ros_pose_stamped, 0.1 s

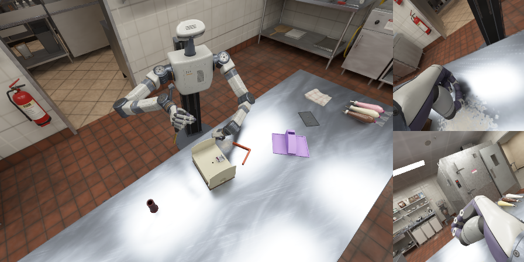R 641 -180 446, 67 72 -18, 73 -58 37, 0, tips 15 31 122, 20 38 121, 4 34 118, -10 38 74, -22 37 73. L 463 37 -4, 1 0 -100, 77 64 1, 0, tips 17 -38 106, 19 -52 107, 7 -43 70, -10 -40 63, -22 -40 56. Base. Camera 1245 -323 1075, -64 17 -75, 32 94 -7
right_pose: {position: {x: 0.6414, y: -0.1797, z: 0.4460}, orientation: {x: -0.633, y: -0.435, z: -0.626, w: 0.140}}
right_gripper: {position: 0.0000}
right_thumb: {thumb_x: 0.0149, thumb_y: 0.0305, thumb_z: 0.1225}
right_index: {index_x: 0.0204, index_y: 0.0380, index_z: 0.1206}
right_middle: {middle_x: 0.0044, middle_y: 0.0337, middle_z: 0.1179}
right_ring: {ring_x: -0.0100, ring_y: 0.0383, ring_z: 0.0744}
right_little: {little_x: -0.0218, little_y: 0.0374, little_z: 0.0730}
left_pose: {position: {x: 0.4626, y: 0.0373, z: -0.0041}, orientation: {x: 0.423, y: 0.906, z: 0.002, w: 0.003}}
left_gripper: {position: 0.0000}
left_thumb: {thumb_x: 0.0174, thumb_y: -0.0377, thumb_z: 0.1062}
left_index: {index_x: 0.0193, index_y: -0.0519, index_z: 0.1074}
left_middle: {middle_x: 0.0066, middle_y: -0.0435, middle_z: 0.0705}
left_ring: {ring_x: -0.0097, ring_y: -0.0402, ring_z: 0.0625}
left_little: {little_x: -0.0216, little_y: -0.0396, little_z: 0.0563}
base: {forward: 0.0000, left: 0.0000, turn_left: 0.000}

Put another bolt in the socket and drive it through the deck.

right_pose: {position: {x: 0.6410, y: -0.1797, z: 0.4464}, orientation: {x: -0.634, y: -0.436, z: -0.623, w: 0.139}}
right_thumb: {thumb_x: 0.0172, thumb_y: 0.0466, thumb_z: 0.1175}
right_index: {index_x: 0.0157, index_y: 0.0260, index_z: 0.1123}
right_middle: {middle_x: 0.0044, middle_y: 0.0330, middle_z: 0.1175}
right_ring: {ring_x: -0.0101, ring_y: 0.0399, ring_z: 0.0657}
right_little: {little_x: -0.0215, little_y: 0.0395, little_z: 0.0593}
left_pose: {position: {x: 0.4624, y: 0.0372, z: -0.0043}, orientation: {x: 0.423, y: 0.906, z: 0.003, w: 0.003}}
left_gripper: {position: 0.0041}
left_thumb: {thumb_x: 0.0174, thumb_y: -0.0316, thumb_z: 0.1062}
left_index: {index_x: 0.0183, index_y: -0.0609, index_z: 0.1074}
left_middle: {middle_x: 0.0066, middle_y: -0.0435, middle_z: 0.0715}
left_ring: {ring_x: -0.0097, ring_y: -0.0402, ring_z: 0.0635}
left_little: {little_x: -0.0213, little_y: -0.0396, little_z: 0.0567}
